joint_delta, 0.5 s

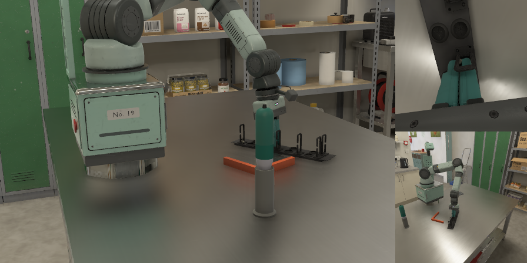R joints -42 70 -47 115 -92 -34 -7, 433 -31 26, 9 -14 -99, -84 -54 0, 6. Camera -203 -1332 449, 29 92 -26, 95 -31 -3

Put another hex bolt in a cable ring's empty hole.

R500499499501498500501515
